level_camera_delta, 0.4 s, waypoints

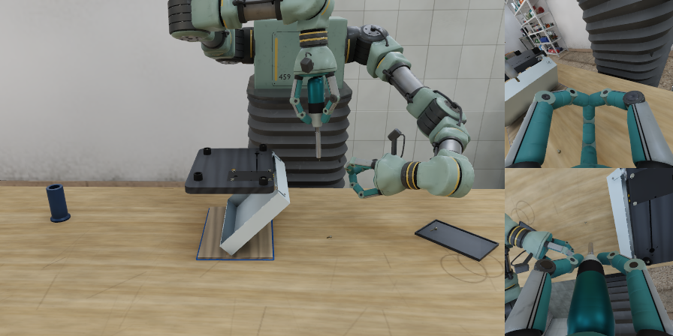R 143 243 916, 9 99 -13, -66 15 73, 23, tips 0 -17 146, 19 12 146, -16 9 146. L 231 394 951, -67 25 70, 67 -21 71, 0, tips 0 7 132, 6 -3 132, -6 -3 131. Base. Camera 515, 0 37 93, 100 1 0

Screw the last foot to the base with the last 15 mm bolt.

R454489465504522502485t501526484i468480476m531483477 L531500487464511506500t500498498i497501498m502501498 B500500500
